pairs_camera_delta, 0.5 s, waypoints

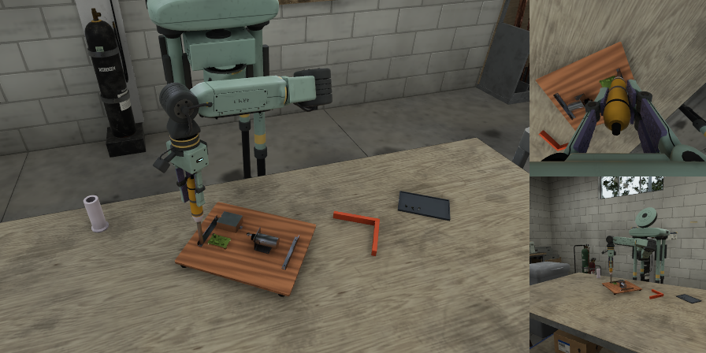R -171 47 955, 3 82 58, -74 -37 56, 29. Base. Camera 779, -1 -81 -58

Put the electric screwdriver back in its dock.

position x=+0 y=-5 z=-4 rotation rx=+0.0 ry=+0.1 rz=+0.0 grip=-29
